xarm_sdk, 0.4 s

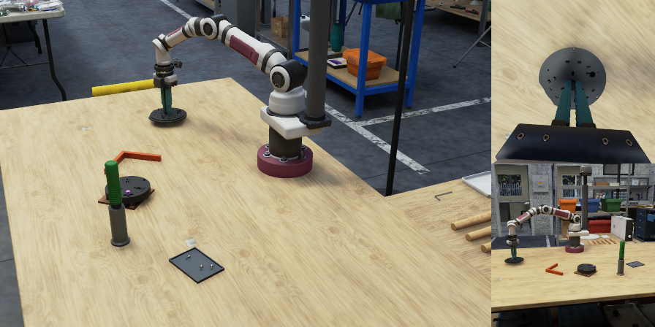R 225 -498 799, -1 0 -100, -51 86 0, 7. Camera 764 1471 1605, -35 -82 -45, -92 40 -1
arm.set_servo_cartesian([224.8, -498.1, 799.2, -180.0, -0.4, -149.2])
arm.set_gripper_position(74)

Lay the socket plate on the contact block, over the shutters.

arm.set_servo_cartesian([253.0, -446.2, 830.5, -180.6, -0.1, -158.9])
arm.set_gripper_position(2)
